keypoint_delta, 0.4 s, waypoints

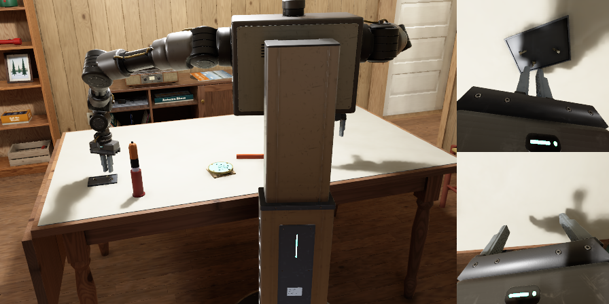R 405 627 1624, 0 100 0, 93 0 36, 103. L -511 713 1535, 0 100 0, -96 0 30, 14. Base. Camera 1509, -1 39 92, 100 3 0

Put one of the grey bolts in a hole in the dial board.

R501500499499499501500499500 L494514478500500500500500500 B500500499
